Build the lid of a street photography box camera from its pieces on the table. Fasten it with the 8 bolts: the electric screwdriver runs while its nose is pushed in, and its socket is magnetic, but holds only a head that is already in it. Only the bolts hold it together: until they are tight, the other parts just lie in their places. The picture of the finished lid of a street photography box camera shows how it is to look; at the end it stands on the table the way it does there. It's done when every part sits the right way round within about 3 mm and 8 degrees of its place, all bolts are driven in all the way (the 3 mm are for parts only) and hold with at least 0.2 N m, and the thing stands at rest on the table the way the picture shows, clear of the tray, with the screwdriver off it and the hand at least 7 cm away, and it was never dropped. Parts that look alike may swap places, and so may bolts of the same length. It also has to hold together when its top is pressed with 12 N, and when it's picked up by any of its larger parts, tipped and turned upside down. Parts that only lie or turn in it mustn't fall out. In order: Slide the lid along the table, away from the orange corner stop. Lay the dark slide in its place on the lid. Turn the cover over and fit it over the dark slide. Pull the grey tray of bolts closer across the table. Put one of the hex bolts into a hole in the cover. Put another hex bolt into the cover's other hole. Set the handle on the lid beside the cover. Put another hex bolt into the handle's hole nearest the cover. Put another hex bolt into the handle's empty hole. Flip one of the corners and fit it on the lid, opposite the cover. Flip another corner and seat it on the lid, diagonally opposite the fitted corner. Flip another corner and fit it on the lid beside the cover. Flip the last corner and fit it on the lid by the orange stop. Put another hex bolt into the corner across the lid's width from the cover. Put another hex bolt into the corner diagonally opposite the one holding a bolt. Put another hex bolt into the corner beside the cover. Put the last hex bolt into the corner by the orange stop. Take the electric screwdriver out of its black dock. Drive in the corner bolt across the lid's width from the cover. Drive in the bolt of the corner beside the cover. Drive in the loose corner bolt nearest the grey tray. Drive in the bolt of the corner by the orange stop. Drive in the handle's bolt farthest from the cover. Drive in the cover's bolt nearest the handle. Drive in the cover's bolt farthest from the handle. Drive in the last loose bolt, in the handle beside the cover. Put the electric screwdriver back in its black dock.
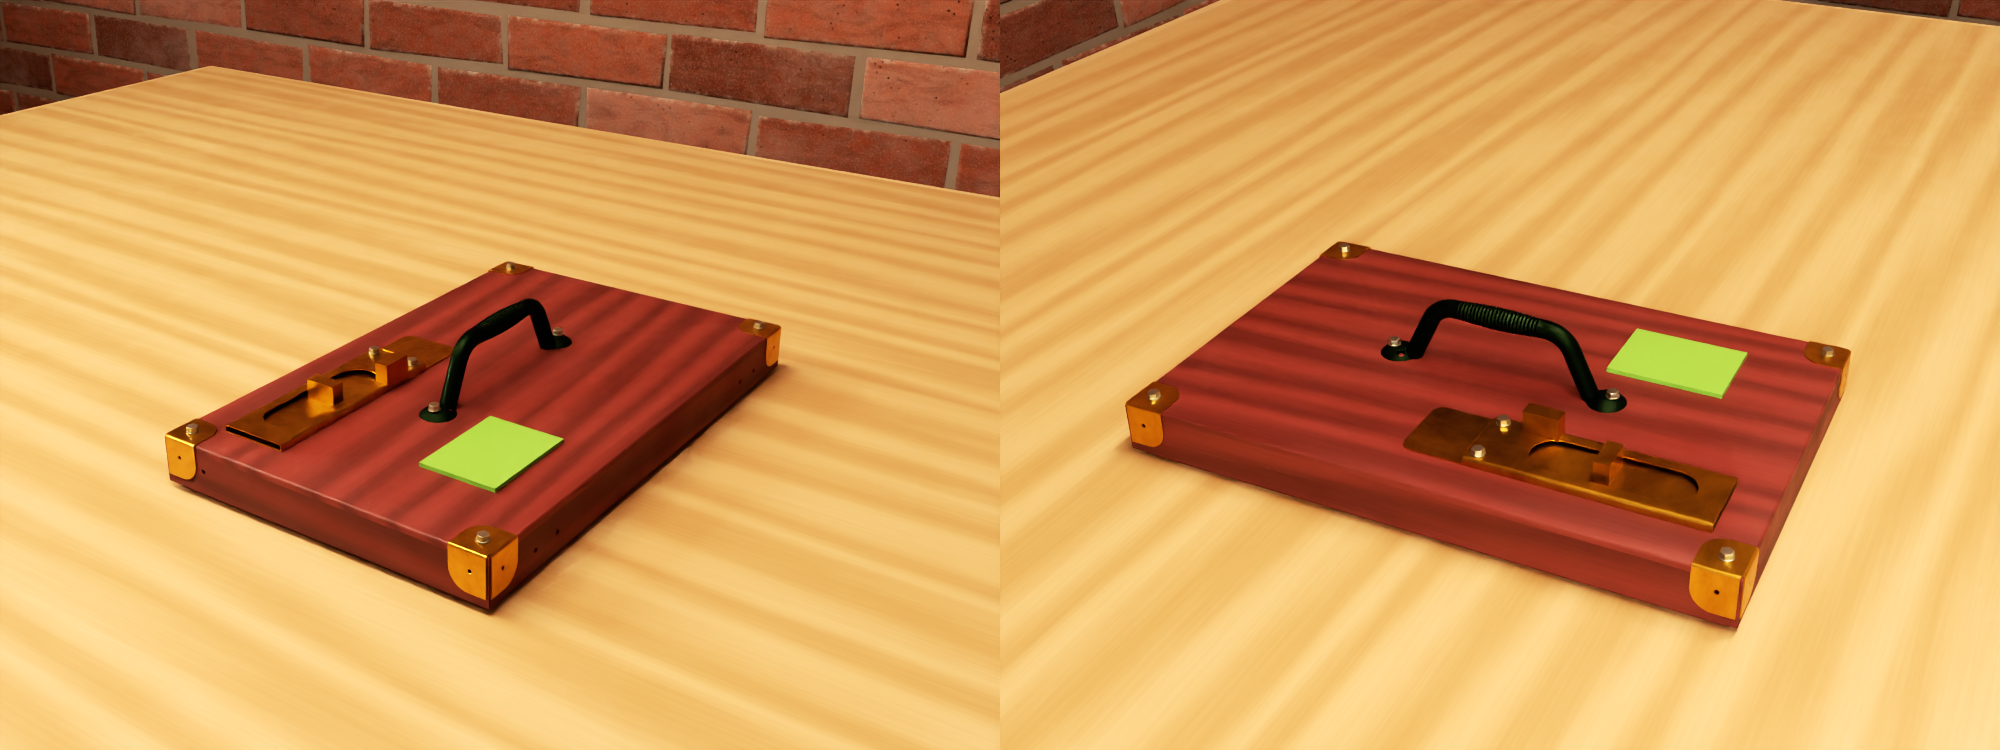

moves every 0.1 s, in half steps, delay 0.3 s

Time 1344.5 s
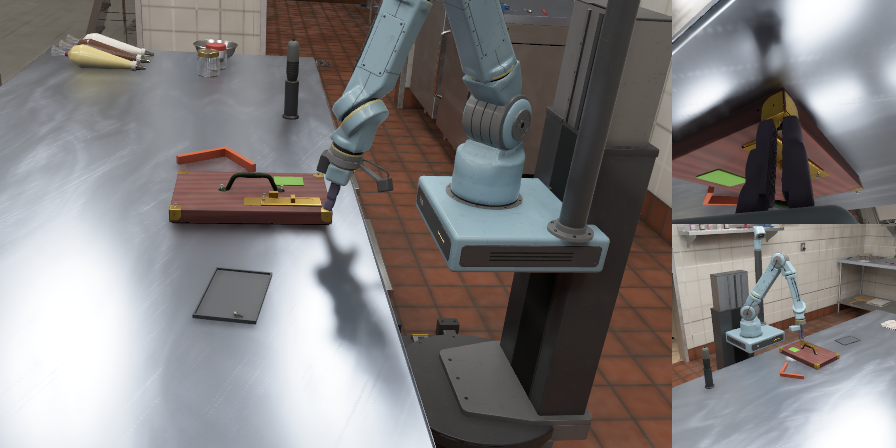C525 R507635557477597506476500403006e553512566

hold
hold
hold
hold
hold
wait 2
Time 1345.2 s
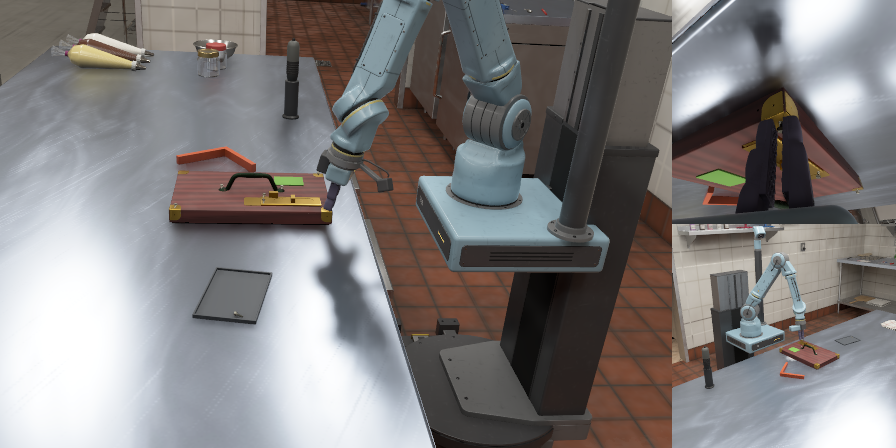C525 R507635557477597506476500403006e553512566

R500502500
hold
R499504502
hold
R499502502
hold
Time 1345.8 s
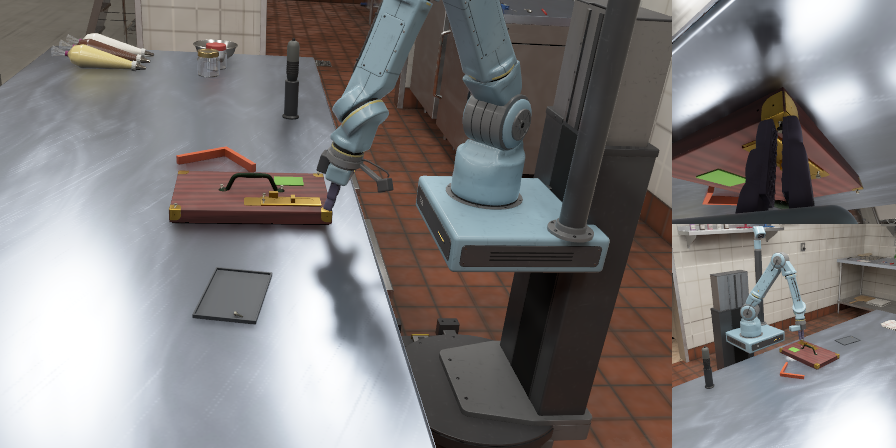C525 R507635557477597506476500403006e553512566

R499502502500500500500
R500502503
hold
hold
hold
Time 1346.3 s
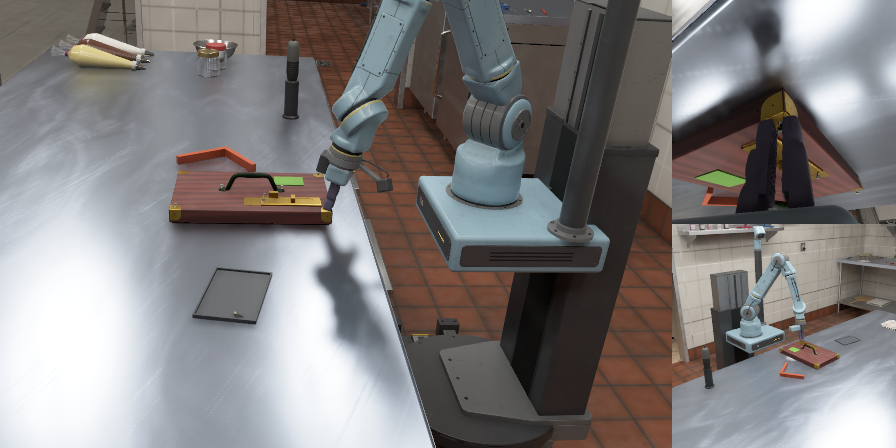C525 R507635557477597505477500403006e552512566

R499504502
hold
hold
hold
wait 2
Re506504487
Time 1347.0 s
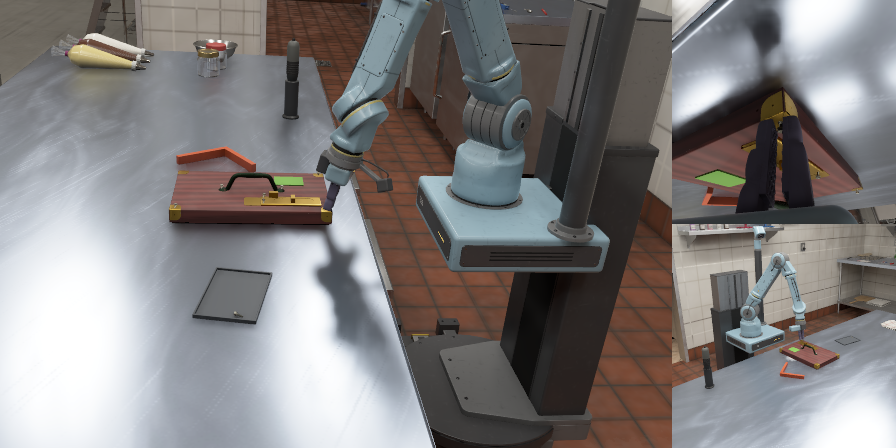C525 R507635557477597505477500403006e552512566

hold
hold
hold
hold
hold
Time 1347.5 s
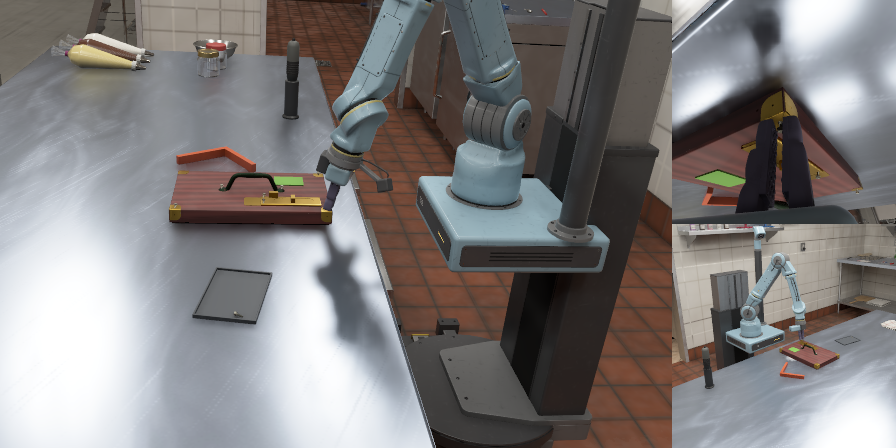C525 R507635557477597505477500403006e553512565

hold
hold
hold
hold
hold
hold
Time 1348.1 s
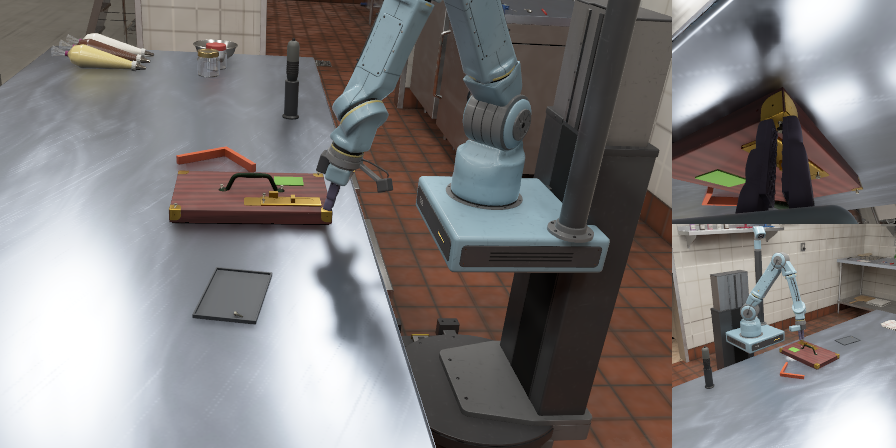C525 R507635557477597505477500403006e553512565

hold
hold
hold
hold
R499502502
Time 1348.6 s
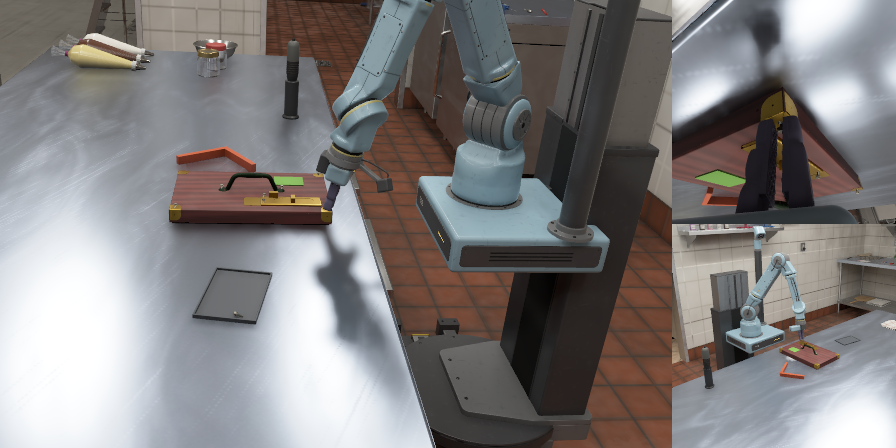C525 R507635557477597505477500403006e553512565

hold
R499500502
R500500500
hold
R500502500
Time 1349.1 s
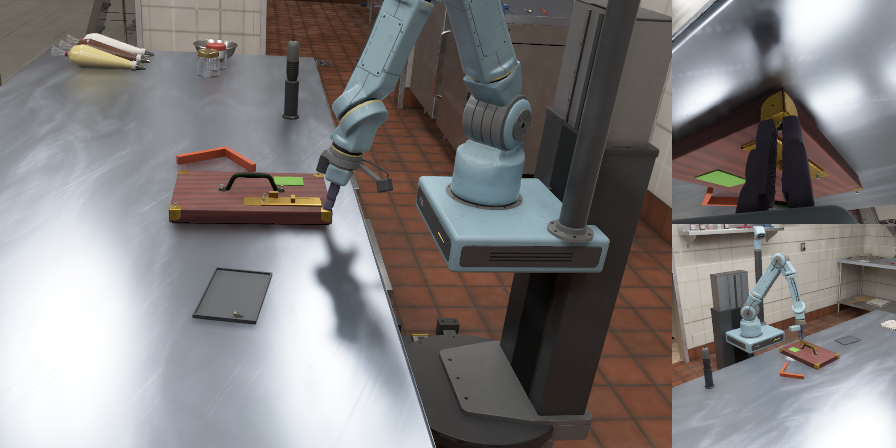C525 R507635557477597505477500403006e553512565

hold
hold
hold
hold
hold
hold
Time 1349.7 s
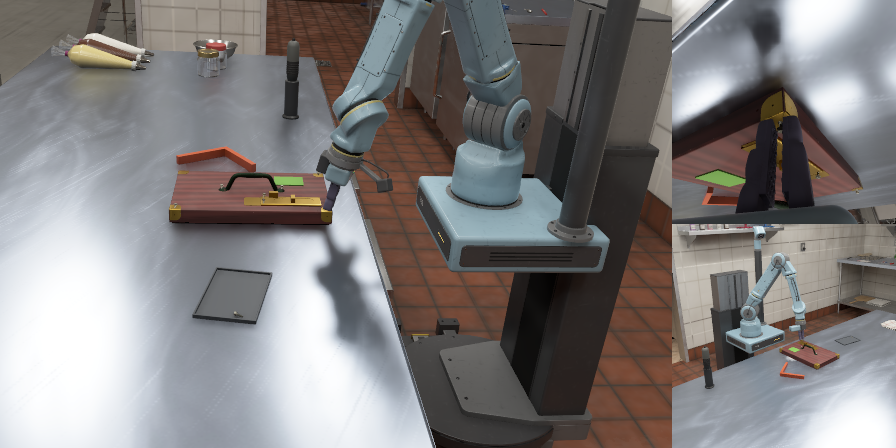C525 R507635557477597506477500403006e553512565

hold
hold
hold
hold
hold
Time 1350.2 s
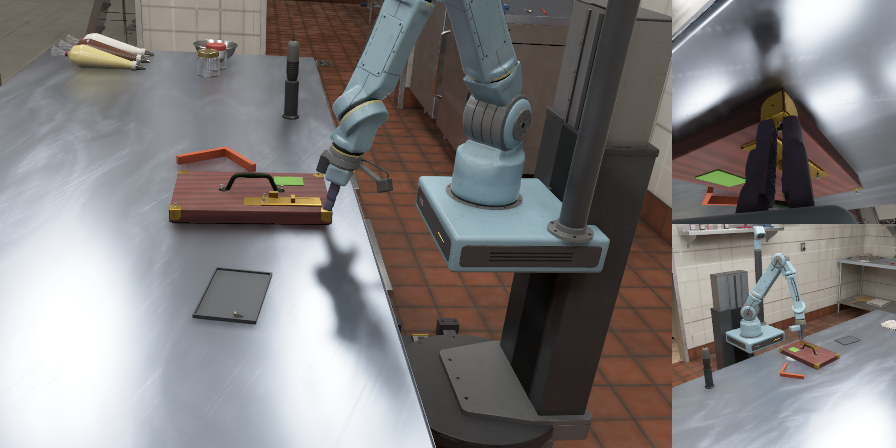C525 R507635557477597506477500403006e553512565

hold
hold
hold
hold
hold
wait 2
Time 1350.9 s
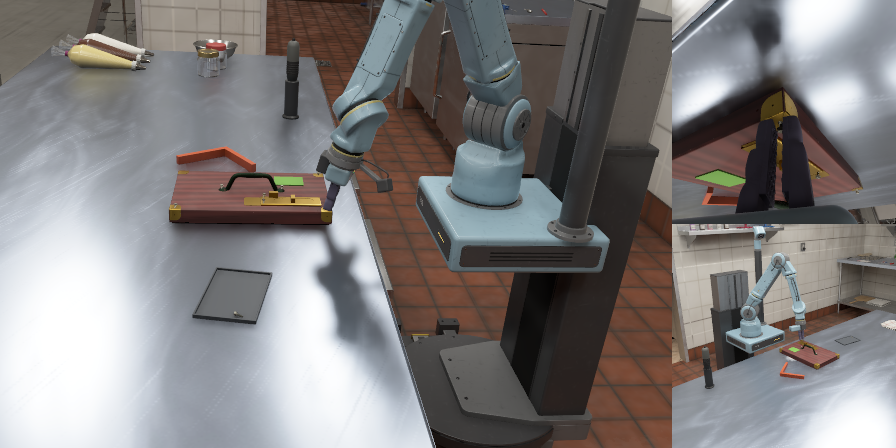C525 R507635557477597506477500403006e553512565

hold
hold
hold
hold
hold
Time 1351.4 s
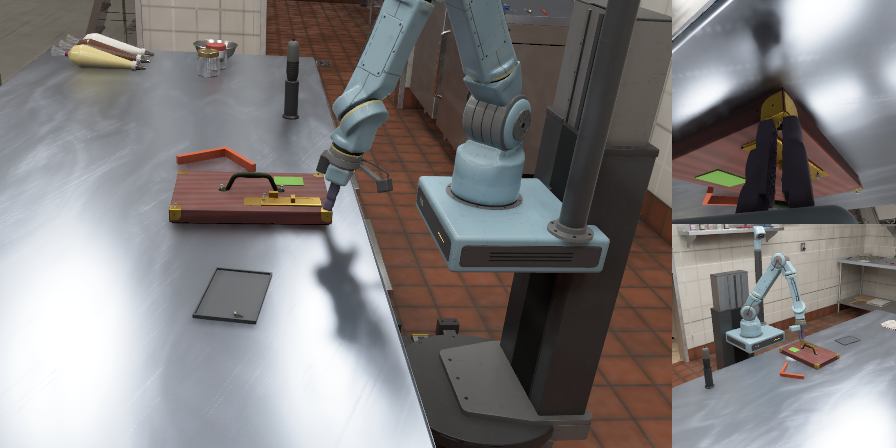C525 R507635557477597506477500403006e553512565

hold
hold
hold
hold
hold
hold
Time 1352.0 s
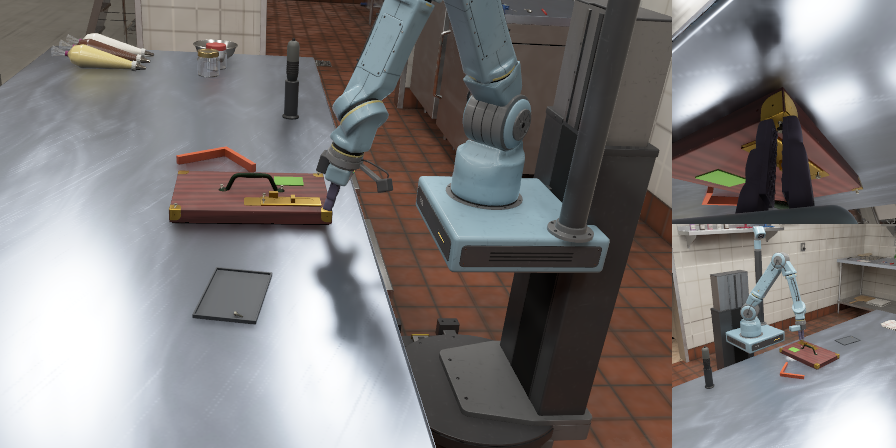C525 R507635557477597506477500403006e553512565

hold
hold
hold
hold
hold
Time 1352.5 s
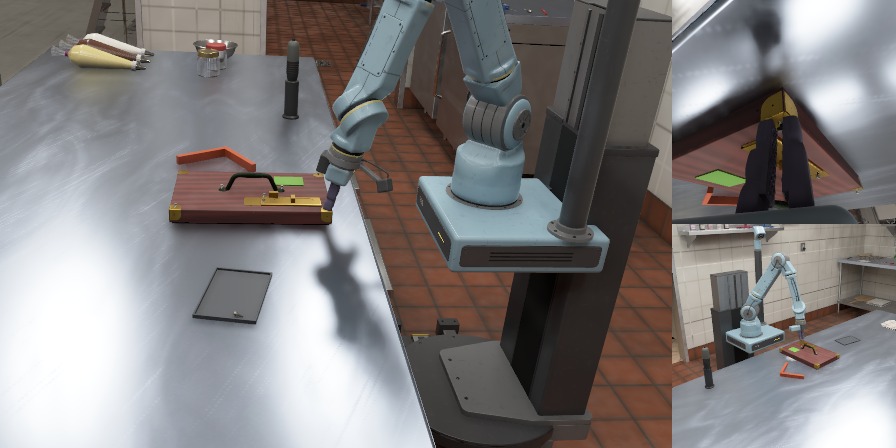C525 R507635557477597506477500403006e553512565

hold
hold
hold
R500500500
hold
hold
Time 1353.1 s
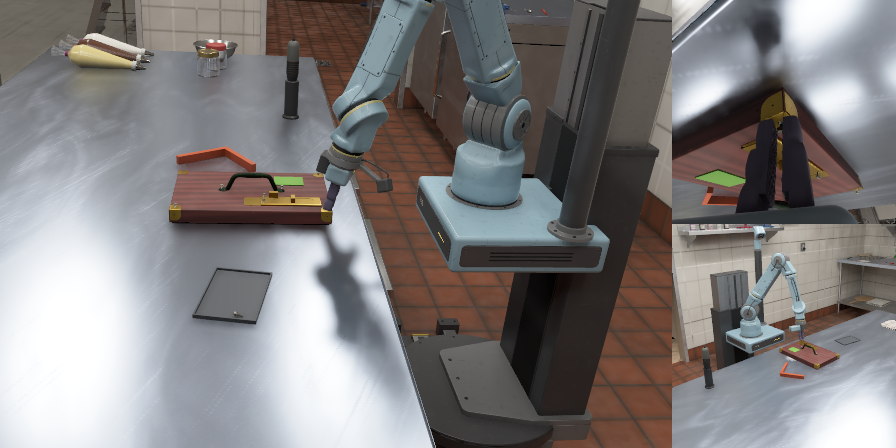C525 R507635557477597506477500403006e553512565

hold
hold
hold
hold
hold
hold
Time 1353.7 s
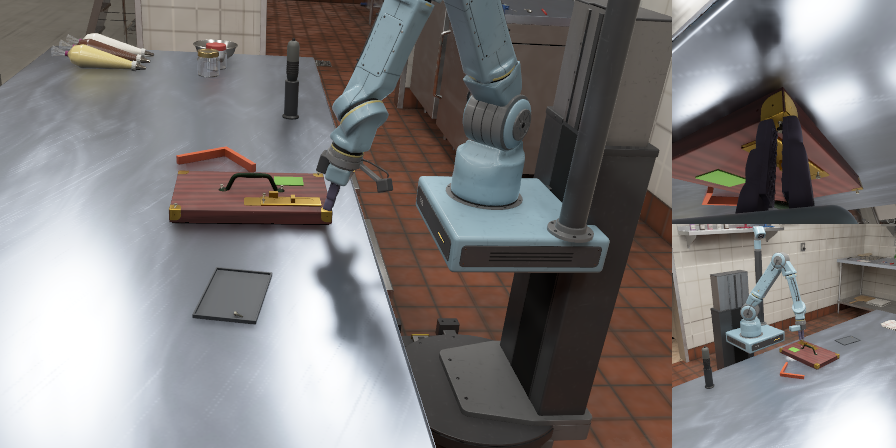C525 R507635557477597506477500403006e553512565

hold
Re505502491
hold
hold
hold
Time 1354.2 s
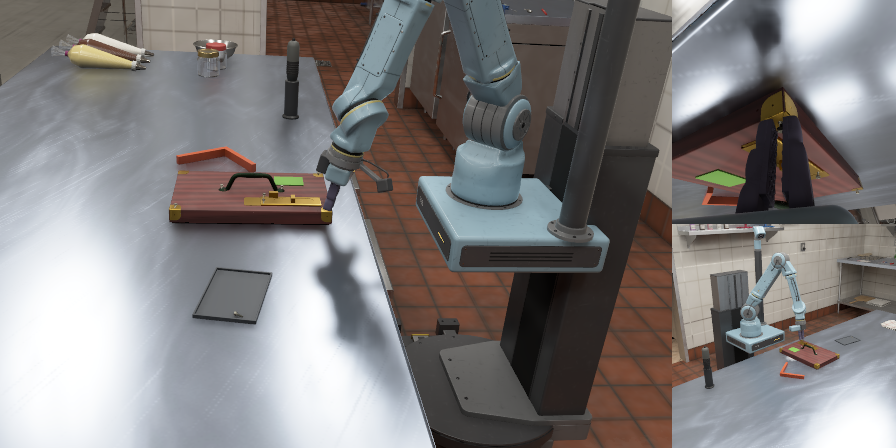C525 R507635557477597506477500403006e553512565

hold
hold
hold
hold
hold
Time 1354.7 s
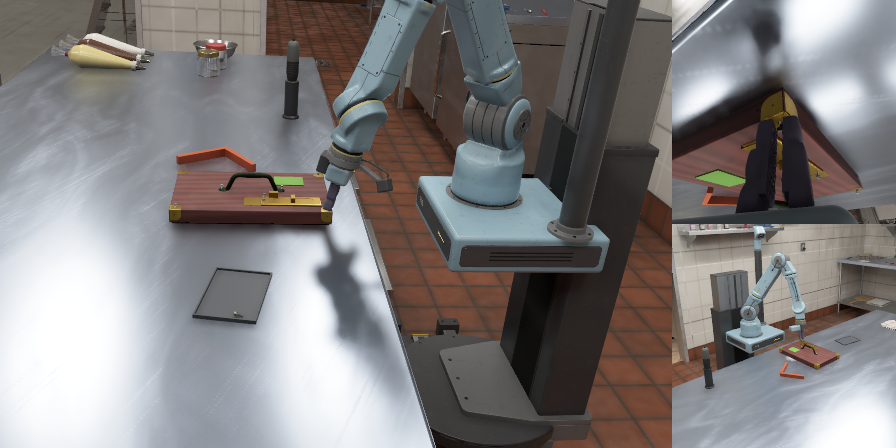C525 R507635557477597506477500403006e554512564

hold
hold
hold
hold
hold
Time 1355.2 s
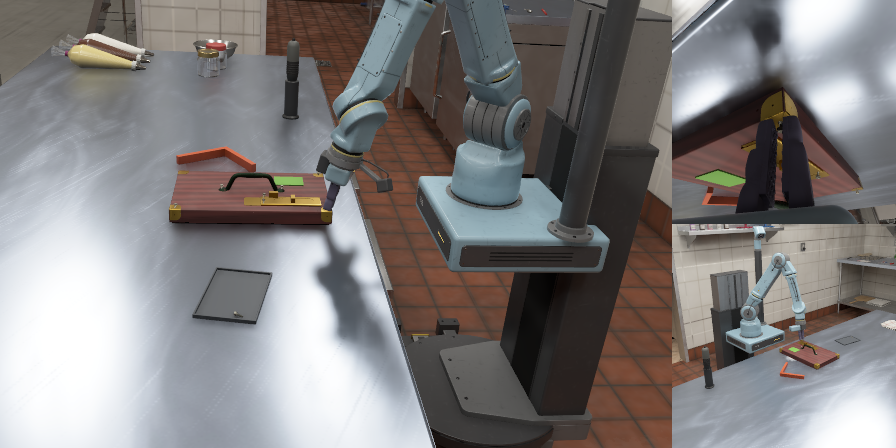C525 R507635557477597506477500403006e554512564

hold
hold
hold
hold
hold
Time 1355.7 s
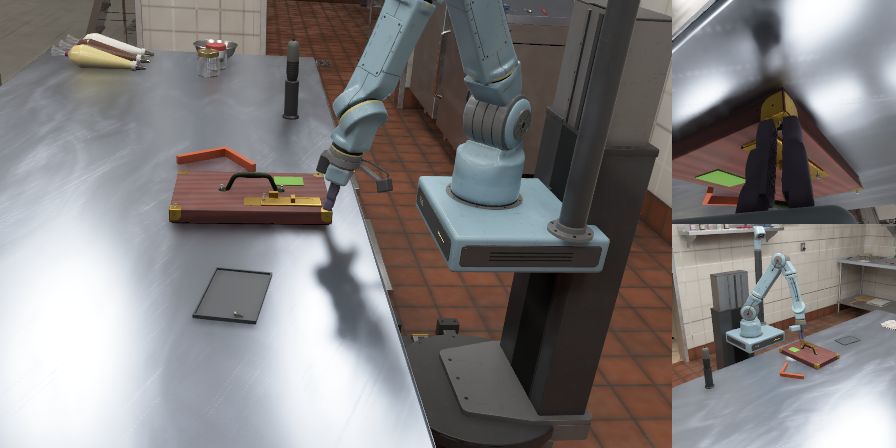C525 R507635557477597506477500403006e554512564

hold
hold
hold
hold
hold
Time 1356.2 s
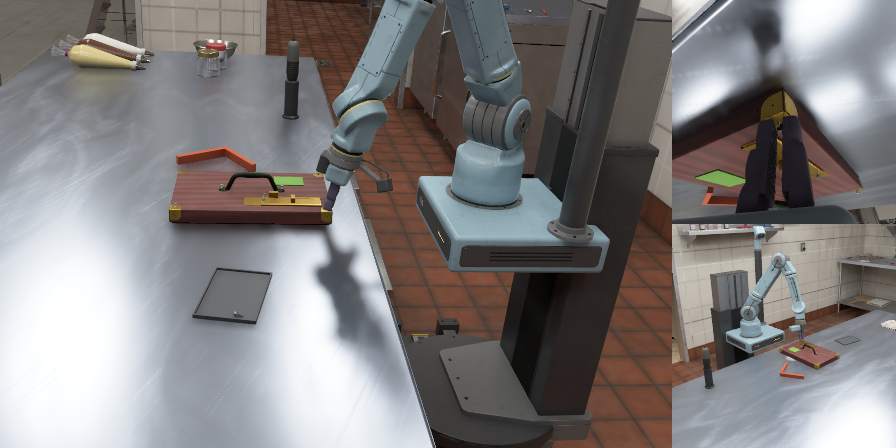C525 R507635557477597506477500403006e554512564

hold
hold
hold
hold
hold
